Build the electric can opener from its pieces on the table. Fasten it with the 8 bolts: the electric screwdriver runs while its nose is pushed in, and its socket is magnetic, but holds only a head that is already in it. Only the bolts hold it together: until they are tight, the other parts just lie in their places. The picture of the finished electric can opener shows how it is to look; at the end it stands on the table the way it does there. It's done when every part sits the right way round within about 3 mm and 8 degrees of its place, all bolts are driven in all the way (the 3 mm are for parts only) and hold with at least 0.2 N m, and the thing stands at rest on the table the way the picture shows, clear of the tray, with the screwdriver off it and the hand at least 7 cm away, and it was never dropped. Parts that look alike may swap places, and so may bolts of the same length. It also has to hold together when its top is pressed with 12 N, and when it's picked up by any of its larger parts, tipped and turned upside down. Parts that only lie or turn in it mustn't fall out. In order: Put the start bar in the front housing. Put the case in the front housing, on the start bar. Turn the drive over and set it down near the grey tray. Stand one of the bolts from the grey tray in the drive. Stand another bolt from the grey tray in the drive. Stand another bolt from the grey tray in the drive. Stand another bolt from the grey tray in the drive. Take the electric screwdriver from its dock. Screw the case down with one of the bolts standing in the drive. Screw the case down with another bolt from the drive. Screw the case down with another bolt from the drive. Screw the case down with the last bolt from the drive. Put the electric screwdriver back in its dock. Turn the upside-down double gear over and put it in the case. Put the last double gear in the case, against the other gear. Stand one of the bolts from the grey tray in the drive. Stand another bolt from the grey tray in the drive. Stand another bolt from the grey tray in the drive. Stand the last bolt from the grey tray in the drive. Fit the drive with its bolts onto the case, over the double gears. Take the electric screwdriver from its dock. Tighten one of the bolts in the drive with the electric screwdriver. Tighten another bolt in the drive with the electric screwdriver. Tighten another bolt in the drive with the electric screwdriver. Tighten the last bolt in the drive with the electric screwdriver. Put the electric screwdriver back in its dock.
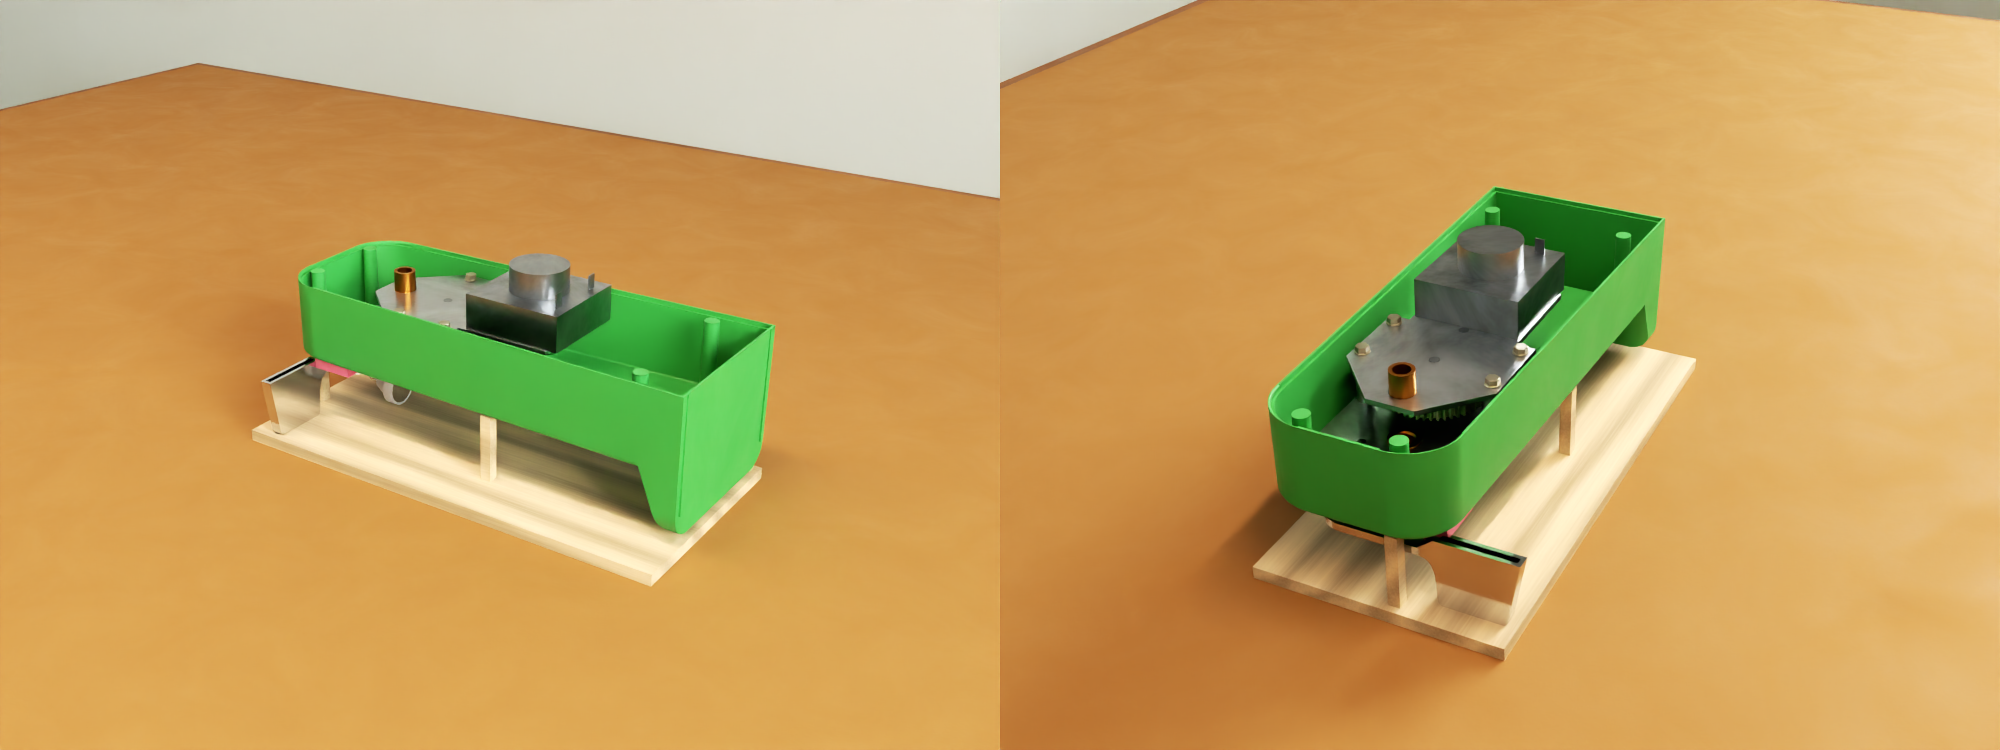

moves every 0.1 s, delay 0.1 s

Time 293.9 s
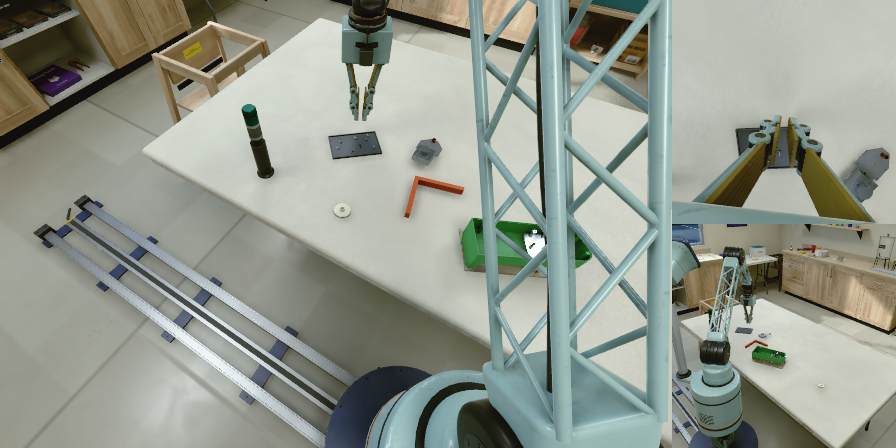C557 R518650448500600500600500497012e533488360 E502557

R497500502
hold
R501500500500500500500
hold
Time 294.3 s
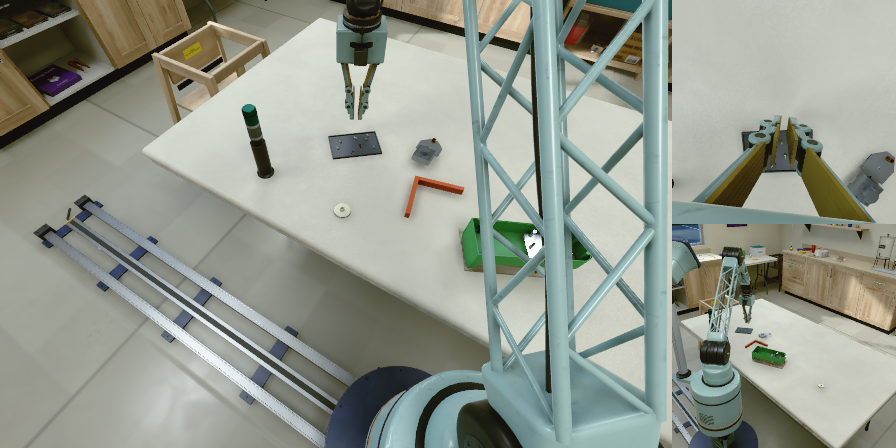C557 R517649448500600500600500497012e533488360 E502557

hold
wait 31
R499501496498502501500
R499501490494503502500
R500500485488506503500
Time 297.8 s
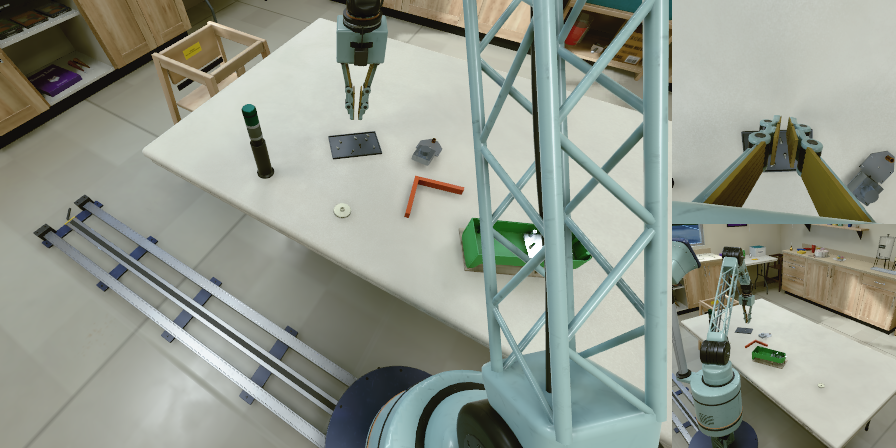C557 R517650447499600498600501495012e533489361 E502557

R500499482483509505500
R498499481478511507500
R498499479474513508500
R499500479472514509500
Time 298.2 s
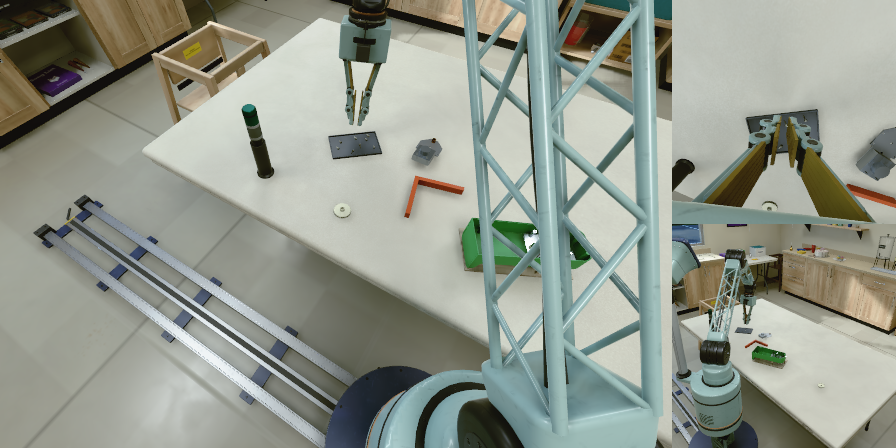C557 R516649440491597476598505482012e537498369 E502557

R499501479471514509500
R499501480471514510500
R499503480472514510500
R499504481474512509500
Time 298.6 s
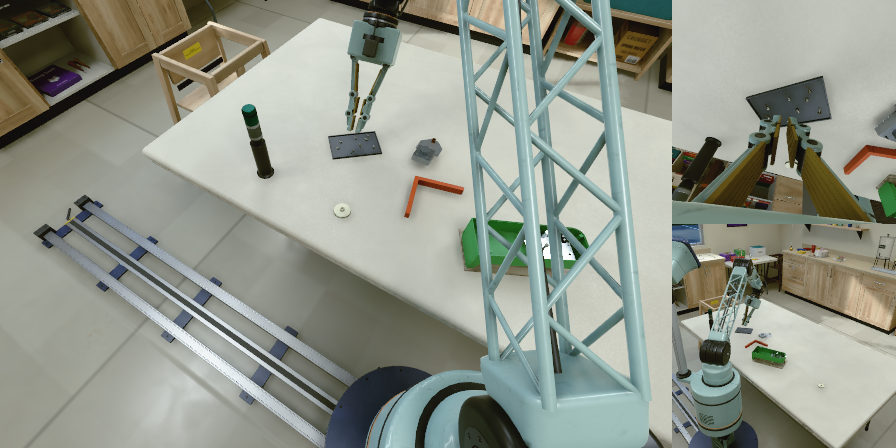C557 R516649431473580446592505461012e546516382 E502557

R499507482477511508500
R499511486483508506500
R500514491489505505500
R499514496494503503500
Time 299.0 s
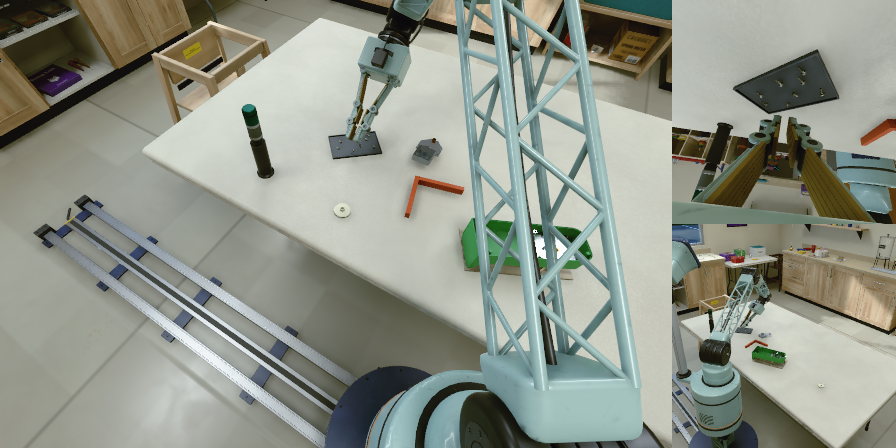C557 R515653424459561432586500448012e552530390 E502557

R499512498
R500507499
hold
hold
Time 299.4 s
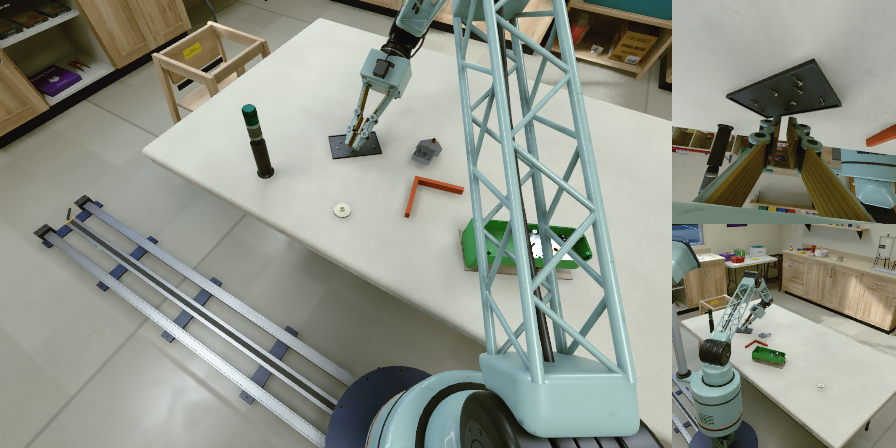C557 R515657423457558431585500447012e552534391 E502557

hold
hold
hold
hold
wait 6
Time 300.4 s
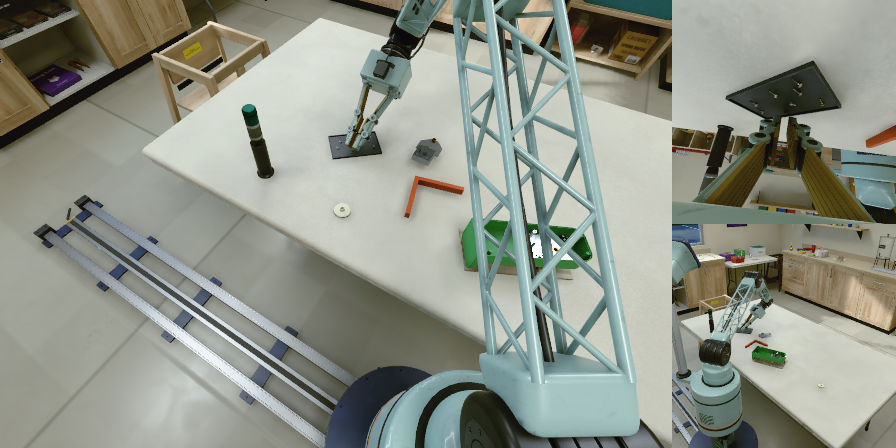C557 R515657424457558431585500447012e552533391 E502557

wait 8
R500504500
R500508500
R500508499
R500504499
hold
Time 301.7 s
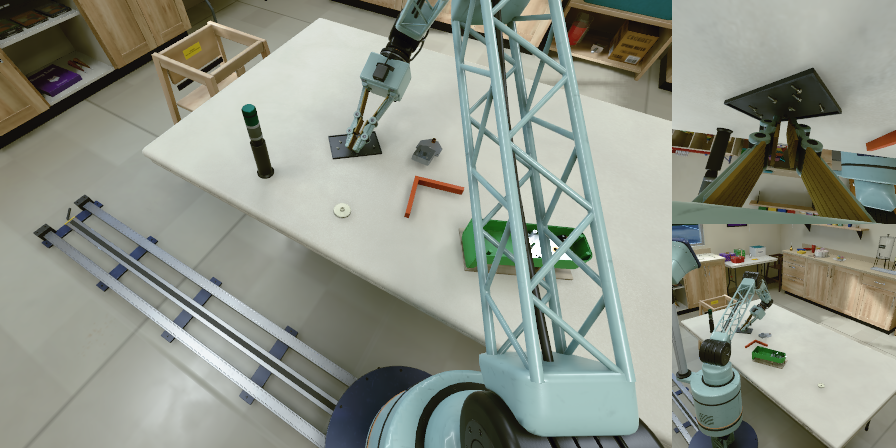C557 R515659423457558431585500447012e552535392 E502557

R500501500500500500495
hold
hold
hold
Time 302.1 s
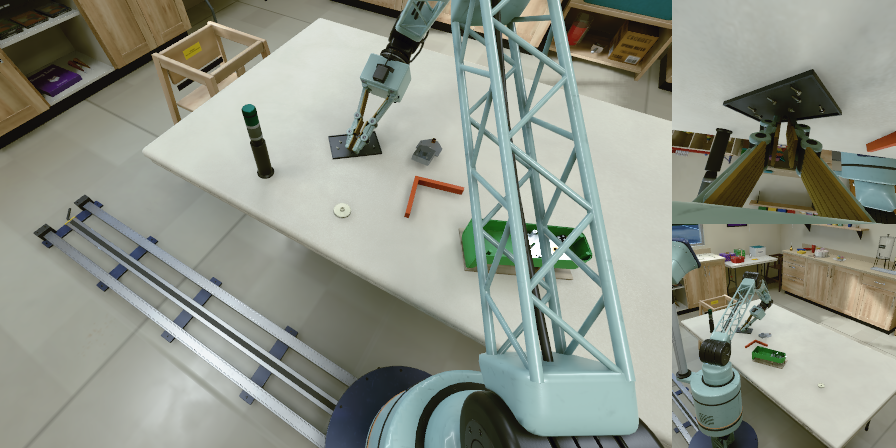C557 R515660423457558431585500447006e552535392 E502557

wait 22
R500498500
R500492500
R501485500500501499500
R504480502501504496500
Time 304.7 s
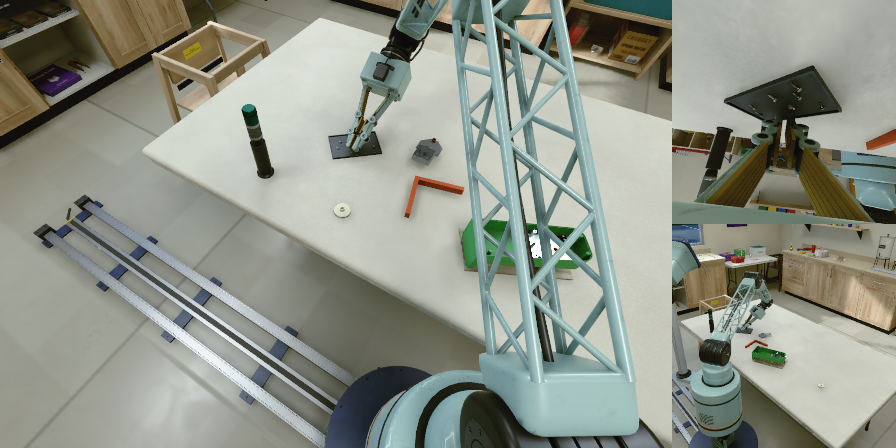C557 R515657423457558431584500446006e553533391 E502557

R509479504502508491500
R517481505503514486500
R523485507504519482500
R526489508505522479500
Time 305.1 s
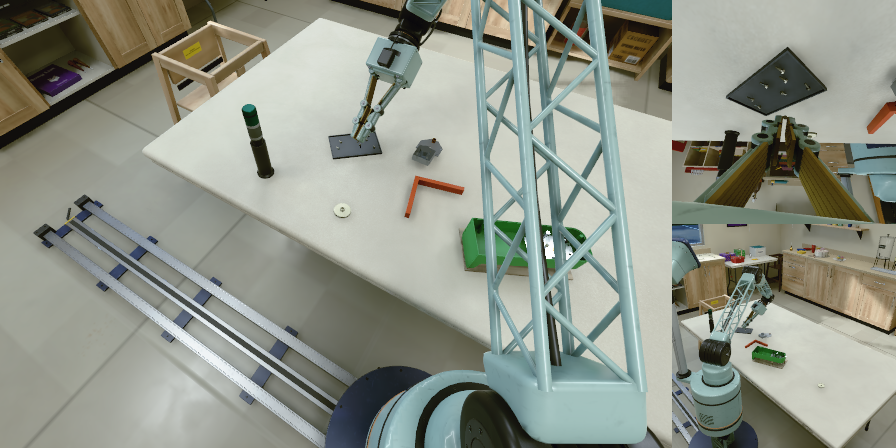C557 R521649425456567441572488432006e557518384 E502557

R525491509506522478500
R524493508506522477500
R525495508506522477500
R525497508506521477500
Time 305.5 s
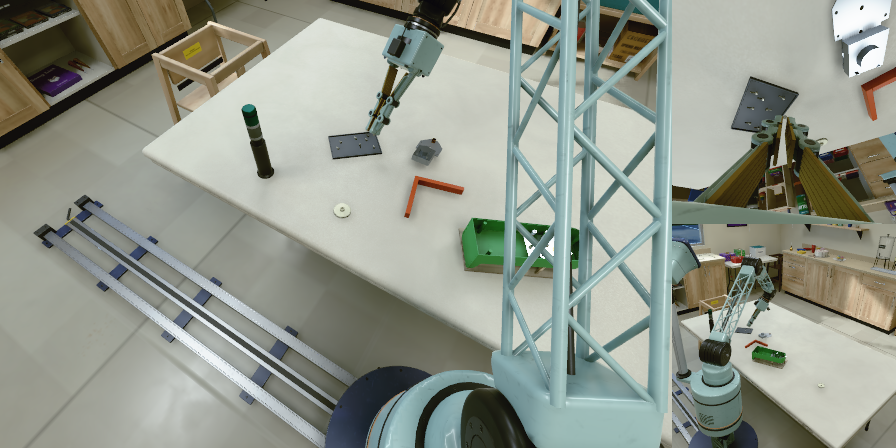C557 R532647429462583460540475412006e560501373 E502557

R526498508506521476500
R524499507506521476500
R524499506506522476500
R525501506506521476500
